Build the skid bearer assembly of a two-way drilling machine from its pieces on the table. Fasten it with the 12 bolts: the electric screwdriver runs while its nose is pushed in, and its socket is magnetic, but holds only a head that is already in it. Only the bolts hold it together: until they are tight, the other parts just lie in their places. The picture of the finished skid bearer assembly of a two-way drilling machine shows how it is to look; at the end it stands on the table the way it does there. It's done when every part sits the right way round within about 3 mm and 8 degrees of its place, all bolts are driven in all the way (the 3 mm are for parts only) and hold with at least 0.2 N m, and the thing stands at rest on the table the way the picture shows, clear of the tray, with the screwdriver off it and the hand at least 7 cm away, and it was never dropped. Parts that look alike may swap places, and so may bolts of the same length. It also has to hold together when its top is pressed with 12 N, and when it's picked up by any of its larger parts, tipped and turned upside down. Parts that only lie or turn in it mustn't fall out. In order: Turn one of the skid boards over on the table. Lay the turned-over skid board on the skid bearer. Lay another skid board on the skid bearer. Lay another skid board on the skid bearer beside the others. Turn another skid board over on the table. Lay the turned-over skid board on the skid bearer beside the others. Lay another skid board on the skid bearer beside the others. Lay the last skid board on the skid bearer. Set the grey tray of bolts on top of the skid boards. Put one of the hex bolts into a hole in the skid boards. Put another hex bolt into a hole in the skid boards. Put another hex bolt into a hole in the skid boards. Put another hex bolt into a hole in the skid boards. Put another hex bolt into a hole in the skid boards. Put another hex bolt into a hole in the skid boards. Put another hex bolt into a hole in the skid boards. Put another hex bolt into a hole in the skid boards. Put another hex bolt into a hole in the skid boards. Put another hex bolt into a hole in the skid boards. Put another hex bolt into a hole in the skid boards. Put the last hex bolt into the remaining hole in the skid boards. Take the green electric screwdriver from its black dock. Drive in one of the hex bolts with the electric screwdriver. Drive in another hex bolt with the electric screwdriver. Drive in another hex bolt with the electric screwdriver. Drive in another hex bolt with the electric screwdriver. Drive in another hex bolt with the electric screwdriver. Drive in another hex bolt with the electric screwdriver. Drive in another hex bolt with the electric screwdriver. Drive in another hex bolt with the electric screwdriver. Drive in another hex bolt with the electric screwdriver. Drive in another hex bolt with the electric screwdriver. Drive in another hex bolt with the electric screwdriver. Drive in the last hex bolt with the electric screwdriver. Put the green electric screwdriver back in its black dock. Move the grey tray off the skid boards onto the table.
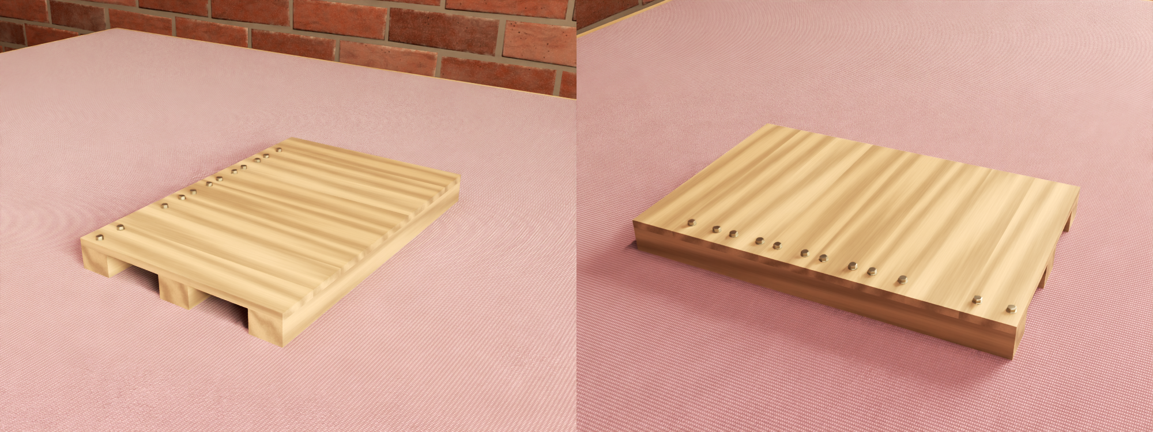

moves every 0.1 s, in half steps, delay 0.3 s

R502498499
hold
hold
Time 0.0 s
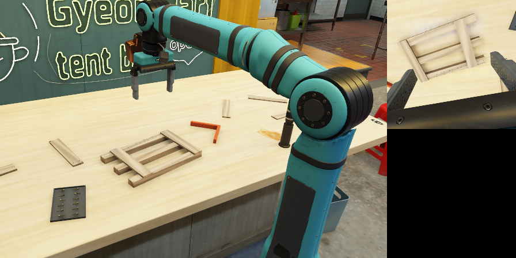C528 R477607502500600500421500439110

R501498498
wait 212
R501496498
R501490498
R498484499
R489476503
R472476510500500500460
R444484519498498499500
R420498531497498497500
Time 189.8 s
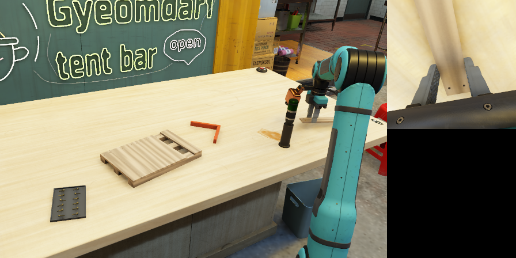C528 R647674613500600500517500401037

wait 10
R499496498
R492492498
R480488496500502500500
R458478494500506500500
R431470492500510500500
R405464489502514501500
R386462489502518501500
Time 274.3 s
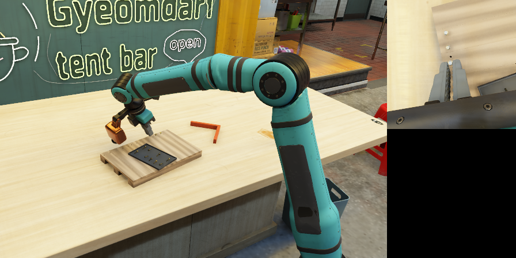C528 R469669550531590531569500428006

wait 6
R503498503
R505498504
R508500507
R510502507
R510504507
R508504507
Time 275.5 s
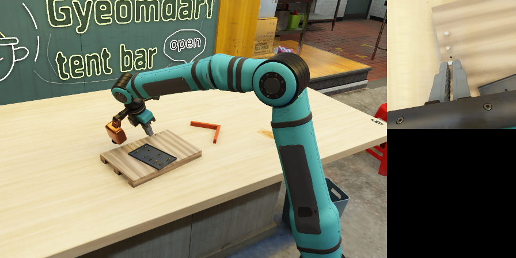C528 R470669551531590530569500428006

R505504504
R504504501
R502504499
R502504499
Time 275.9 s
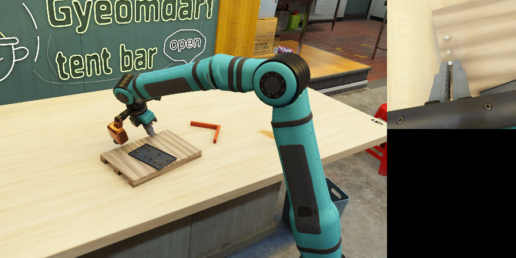C528 R471670552531590530569500428006

hold
hold
R502500501
hold
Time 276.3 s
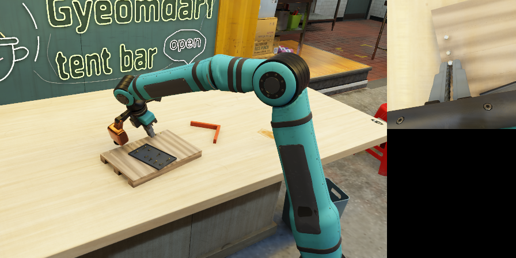C528 R471671552531590531569500428006

R502502499
R501502498
R502502499
R502502499
R502504499
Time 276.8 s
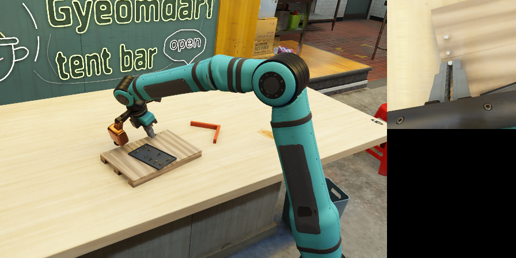C528 R471672552531590531569500428006

R502502501
hold
hold
hold
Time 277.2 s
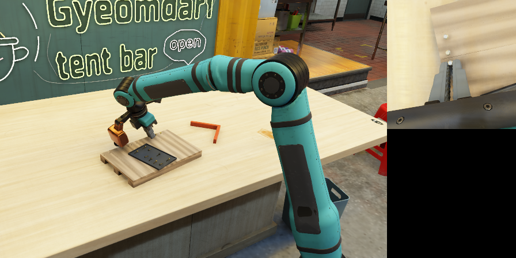C528 R471673552531590531569501428006

hold
hold
hold
R502500501500500500514
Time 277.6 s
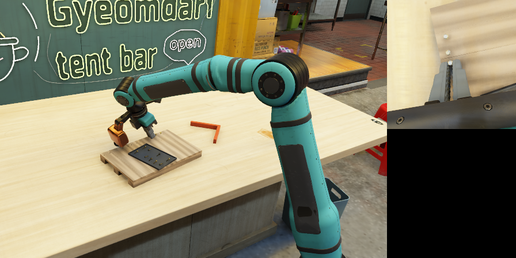C528 R471673552532590530569500428006

R502500501500500500508
hold
hold
hold
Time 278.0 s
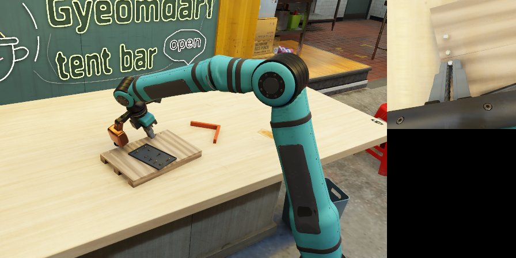C528 R471673552532590530569500428014

hold
hold
hold
hold
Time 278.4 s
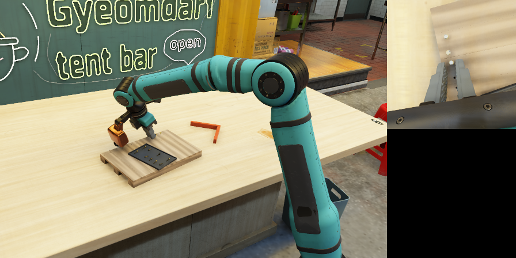C528 R471673552532590530569500428014

hold
hold
hold
hold
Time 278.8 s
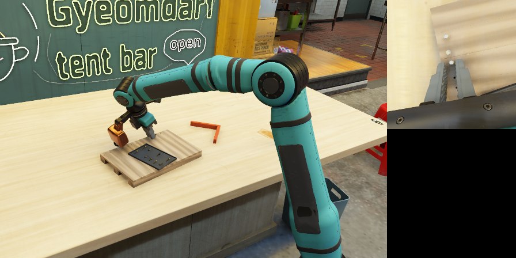C528 R471673552532590530569500428014

hold
hold
hold
hold
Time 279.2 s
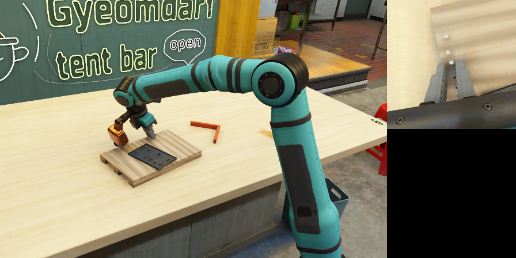C528 R471673552532590530569500428014

hold
hold
hold
hold
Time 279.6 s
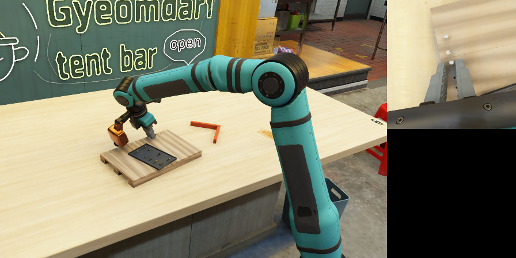C528 R471673552532590530569500428014

R502498501
R502494499
R502488499
R502478499
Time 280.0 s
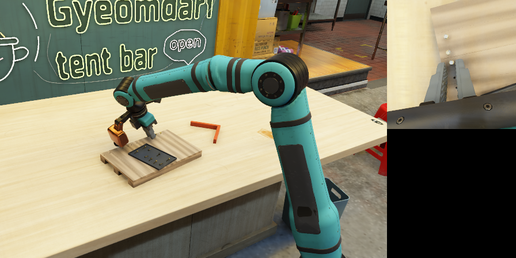C528 R471673552532590530569500428014

R503470497499500504500
R505462491493498510500
R508460479482498518500
R515460465470496531500
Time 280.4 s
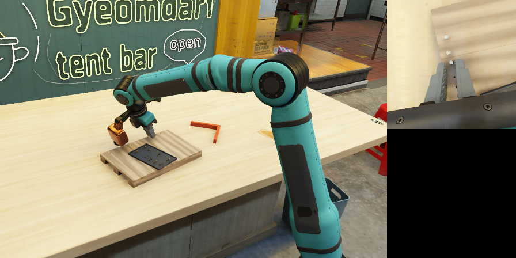C528 R471670552531590530569500428014

R519466449456494543500
R523470436447492553500
R523478428439490559500
R521484423436490562500
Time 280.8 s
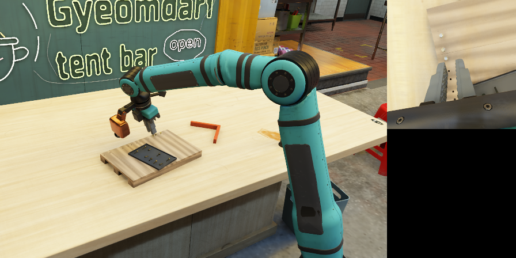C528 R473665547518597518571500429014

R519490422431490563500
R519490422432492561500
R520492427430492561500
R521498429433492557500
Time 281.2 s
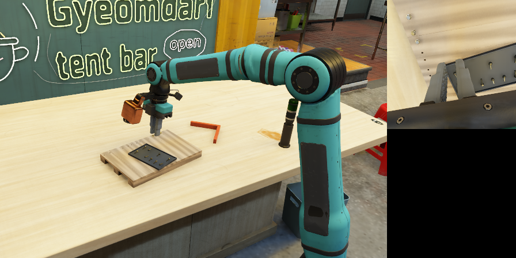C528 R476662535485597483575500433014

R519504437436492554500
R516510446447492545500
R512512460459494532500
R509512476475496520500
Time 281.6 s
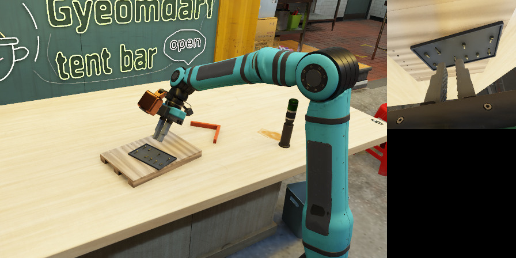C528 R479662523458575449578500437014

R506512487487498509500
hold
hold
hold
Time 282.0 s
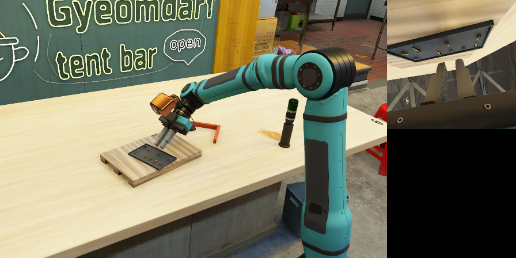C528 R481664519450558435579501439014

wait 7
R501498498
R501500498
R501506498
R500514500
R500520500
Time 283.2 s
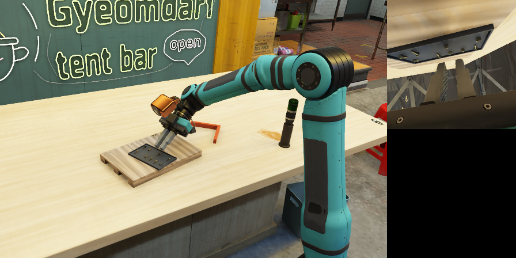C528 R481665518450557435580500439014

R500522500
R500520500
R501516498
R501512498
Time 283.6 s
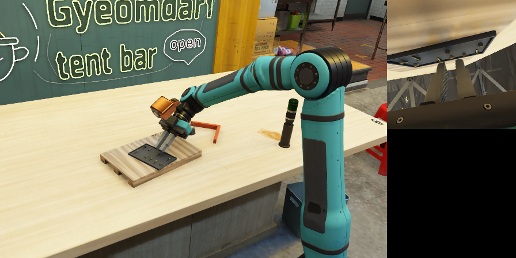C528 R480668519450557435580500439014

R501508498
R501504498
hold
hold
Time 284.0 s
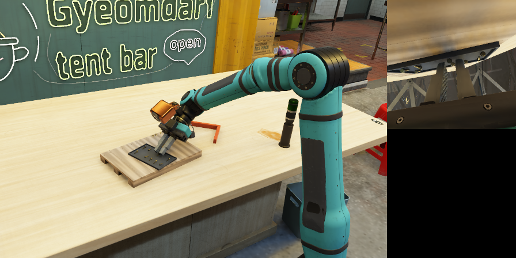C528 R480671518450557435580500439014

hold
hold
hold
hold
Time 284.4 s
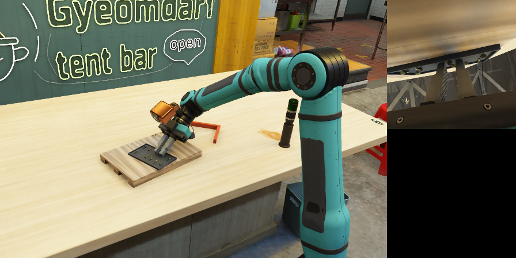C528 R480671518450557435580500439014

hold
hold
R501498498500500500486
hold
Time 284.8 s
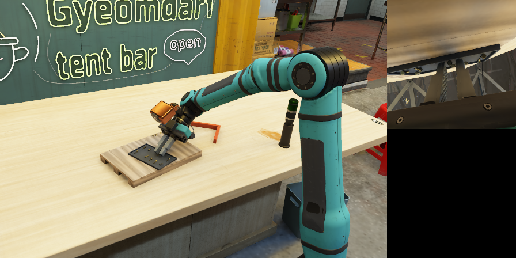C528 R480671518450557435580500439014

hold
hold
hold
hold
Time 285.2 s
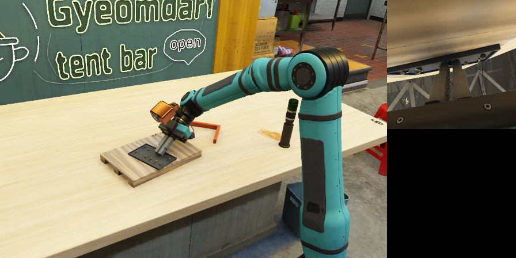C528 R480671518450557435580500439006

hold
hold
hold
hold
hold
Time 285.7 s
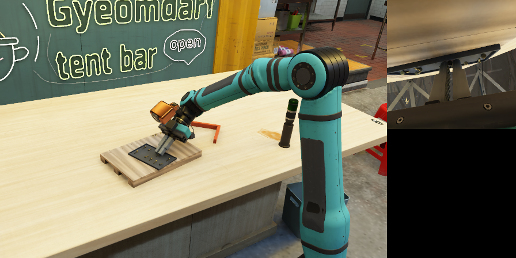C528 R480671518450557435580500439006

hold
hold
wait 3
R502498501
R502492501
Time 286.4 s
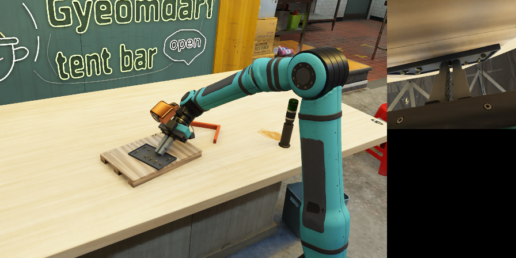C528 R480671518450557435580500439006

R501486504505500497500
R496476513513502491500
R489468522525504480500
R481468536541506468500
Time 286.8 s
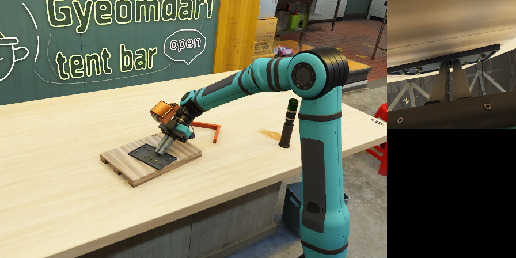C528 R480671519450558435579500439006

R474472545555508456500
R472478554563508448500
R470484560569510443500
R469490564569510441500
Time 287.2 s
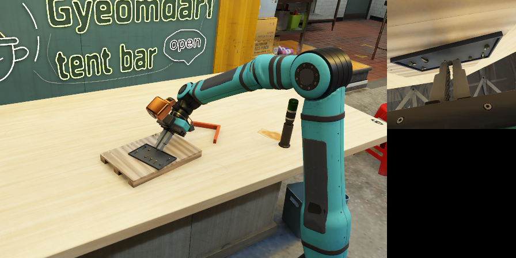C528 R478667523457572445578500438006

R466496565570510439500
R466502565570510439500
R467506563568510439500
R470510558563508441500
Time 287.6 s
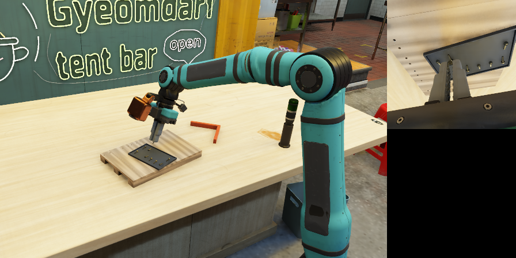C528 R473665532482596479575499433006

R473514548555508447500
R479520536543506461500
R487520523529504471500
R494516513
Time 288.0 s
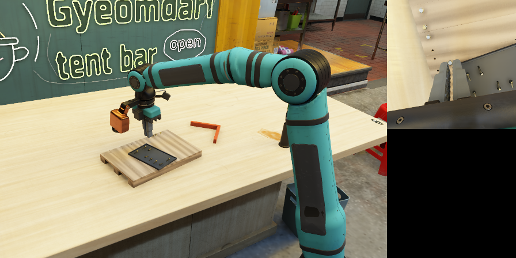C528 R468666542516598515571500429006

R499512504
R502506501502500499500
hold
hold
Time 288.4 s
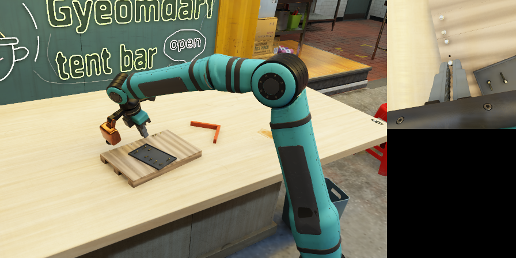C528 R465669546531590530569500428006

hold
hold
hold
hold
hold
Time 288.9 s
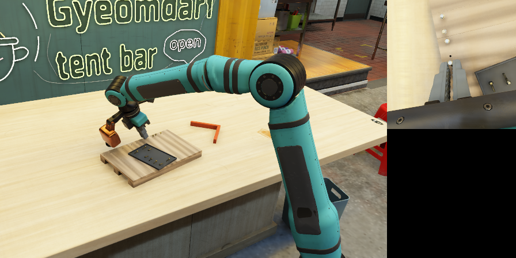C528 R465670546531590531569501428006

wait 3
R504498501
R507498504
R510498507
R512500508
R511502505
R509504505
R506504502
R504504501
